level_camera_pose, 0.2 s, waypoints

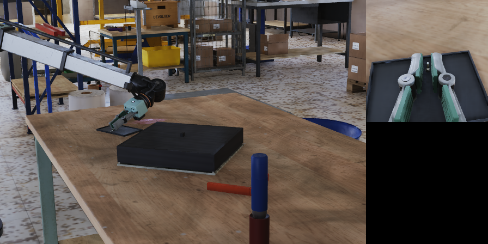R -263 555 2169, -66 41 -63, -69 0 73, 10. Base. Camera 583, -1 25 97, 100 2 0
R434639792434541437431500573010 B500500500

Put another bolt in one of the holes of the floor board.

R434640792
